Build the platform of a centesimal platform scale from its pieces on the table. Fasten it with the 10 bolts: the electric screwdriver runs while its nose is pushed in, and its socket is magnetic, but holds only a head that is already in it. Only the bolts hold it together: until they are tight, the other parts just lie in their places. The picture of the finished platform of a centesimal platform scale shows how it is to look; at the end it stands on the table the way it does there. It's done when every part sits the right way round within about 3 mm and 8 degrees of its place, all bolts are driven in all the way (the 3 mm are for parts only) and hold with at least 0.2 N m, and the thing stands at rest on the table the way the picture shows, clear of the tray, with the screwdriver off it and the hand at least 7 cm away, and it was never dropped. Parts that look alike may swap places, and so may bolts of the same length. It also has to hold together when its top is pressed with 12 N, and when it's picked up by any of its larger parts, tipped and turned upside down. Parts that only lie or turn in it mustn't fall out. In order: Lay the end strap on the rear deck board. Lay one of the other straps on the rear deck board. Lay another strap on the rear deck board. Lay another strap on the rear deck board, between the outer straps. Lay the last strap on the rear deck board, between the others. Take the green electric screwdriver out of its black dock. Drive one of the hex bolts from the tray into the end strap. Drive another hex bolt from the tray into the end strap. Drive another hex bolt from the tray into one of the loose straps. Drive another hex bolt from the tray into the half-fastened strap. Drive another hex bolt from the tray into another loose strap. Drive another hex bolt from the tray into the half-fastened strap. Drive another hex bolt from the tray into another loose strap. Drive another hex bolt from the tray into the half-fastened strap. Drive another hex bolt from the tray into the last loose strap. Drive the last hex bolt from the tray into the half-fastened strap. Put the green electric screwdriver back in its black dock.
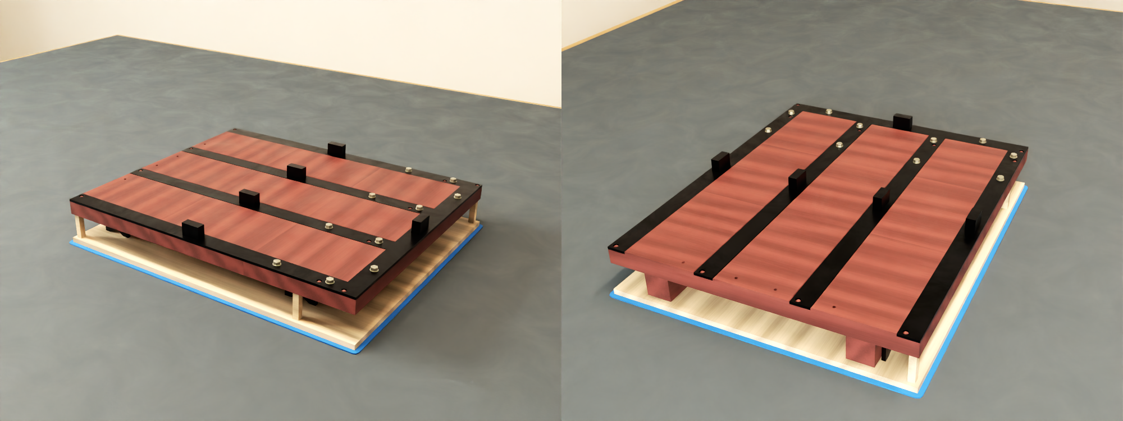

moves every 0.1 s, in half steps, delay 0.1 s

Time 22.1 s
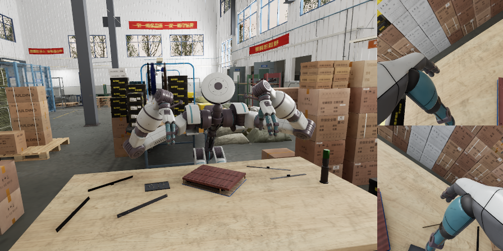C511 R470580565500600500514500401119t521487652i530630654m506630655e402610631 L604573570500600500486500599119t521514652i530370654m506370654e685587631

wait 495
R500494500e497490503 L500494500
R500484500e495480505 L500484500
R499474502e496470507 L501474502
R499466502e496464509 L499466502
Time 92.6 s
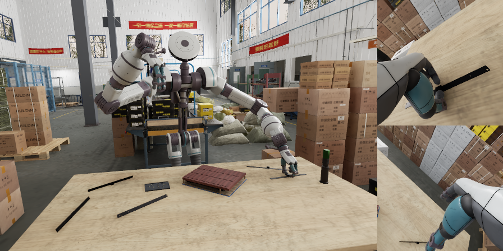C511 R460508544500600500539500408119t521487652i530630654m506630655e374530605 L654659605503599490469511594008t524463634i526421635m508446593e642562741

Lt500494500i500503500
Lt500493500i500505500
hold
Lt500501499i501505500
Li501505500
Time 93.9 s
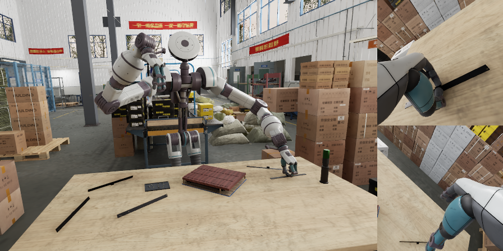C511 R460508544500600500539500408119t521487652i530630654m506630655e374530605 L654659605503599490469511594000t524456632i528432634m508446589e642562741

Lm500500496
Lt501492497m500500496
Li501508496m500500496
Lm500500496
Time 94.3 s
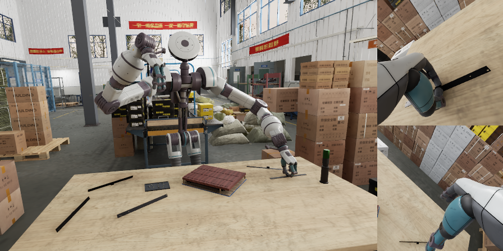C511 R460508544500600500539500408119t521487652i530630654m506630655e374530605 L654659605503599490469511594000t524456632i528432635m508446585e642562741

hold
Lm500499498
Lm500498498
hold
hold
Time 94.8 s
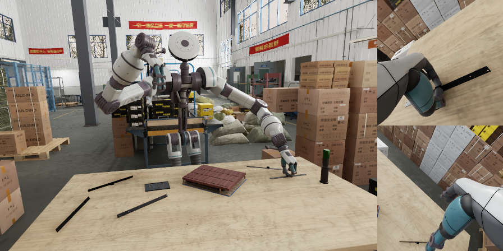C511 R460508544500600500539500408119t521487652i530630654m506630655e374530605 L654659605503599490469511594000t524455632i527432635m508444579e642562741

L500492500
L498480501
L489460497498498501500
L478444493498496501500
L457436486498490501500
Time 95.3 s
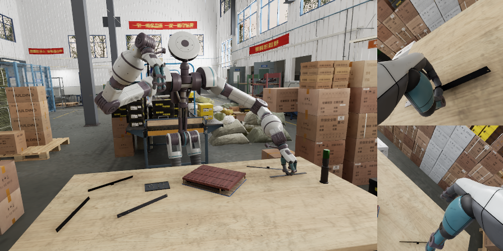C511 R460508544500600500539500408119t521487652i530630654m506630655e374530605 L653655605503599489468511594000t524455632i527432635m508444578e642561743

L436434477498484501500
L420442469498480499500e488524485
L408450464498478499500
L402462464498476499500
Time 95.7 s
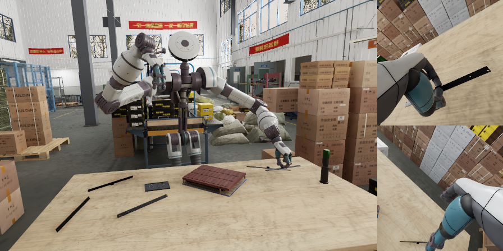C511 R460508544500600500539500408119t521487652i530630654m506630655e374530605 L641641601504599487459513590000t524455632i527432635m508444578e642563743

L400468464498474499500
L400474464497474497500e457554445
L397478463497476497500i502508496
L397482461497476497500
